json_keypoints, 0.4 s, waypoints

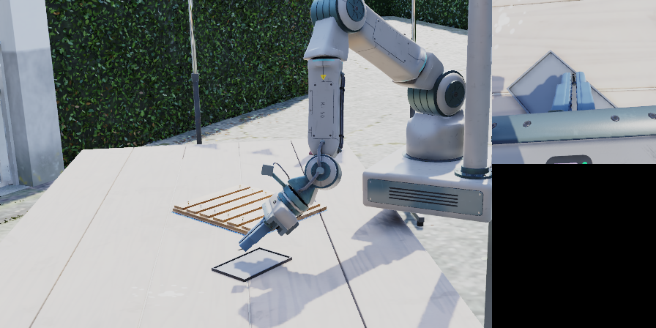R 300 538 41, 62 44 -65, 58 -81 0, 6. Base. Camera -453 1706 574, 52 -82 -25, -85 -53 -4
{"arm": {"points": [225.8, 485.0, 119.0, 292.2, 548.5, 40.7, 307.2, 527.5, 40.7]}, "base": [0.0, 0.0, 0.000]}

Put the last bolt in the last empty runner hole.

{"arm": {"points": [261.6, 450.8, 179.7, 312.7, 498.8, 81.9, 324.3, 482.5, 81.9]}, "base": [0.0, 0.1, 0.000]}
